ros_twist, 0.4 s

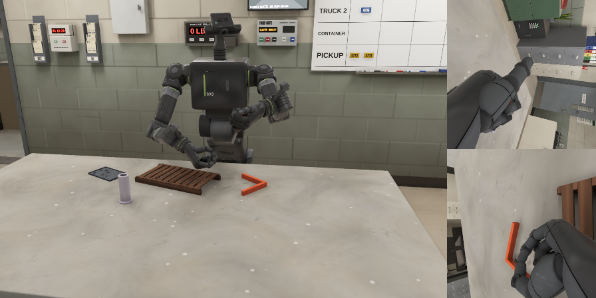R 566 81 112, -15 99 -2, 72 9 -69, 0, tips 19 39 106, 20 52 108, 7 45 63, -10 42 56, -22 42 51. L 759 145 351, 22 -94 28, -80 -1 60, 0, tips 68 -94 80, 22 -43 74, 5 -37 69, -11 -36 67, -29 -45 74. Base. Camera 1980 340 618, -94 -16 -31, -16 99 -1

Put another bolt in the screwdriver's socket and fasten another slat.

right_twist: {linear: {x: -0.002, y: 0.115, z: 0.027}, angular: {x: 0.40, y: 0.05, z: 0.05}}
right_gripper: {position: 0.000}
right_thumb: {thumb_x: 0.000, thumb_y: 0.000, thumb_z: 0.000}
right_index: {index_x: 0.000, index_y: 0.000, index_z: 0.000}
right_middle: {middle_x: 0.000, middle_y: 0.000, middle_z: 0.000}
right_ring: {ring_x: 0.000, ring_y: 0.000, ring_z: 0.000}
right_little: {little_x: 0.000, little_y: 0.000, little_z: 0.000}
left_twist: {linear: {x: 0.000, y: 0.002, z: 0.000}, angular: {x: 0.00, y: 0.00, z: 0.00}}
left_gripper: {position: 0.000}
left_thumb: {thumb_x: 0.000, thumb_y: 0.000, thumb_z: 0.000}
left_index: {index_x: 0.000, index_y: 0.000, index_z: 0.000}
left_middle: {middle_x: 0.000, middle_y: 0.000, middle_z: 0.000}
left_ring: {ring_x: 0.000, ring_y: 0.000, ring_z: 0.000}
left_little: {little_x: 0.000, little_y: 0.000, little_z: 0.000}
cmd_vel: {linear: {x: 0.000, y: 0.000}, angular: {z: 0.000}}
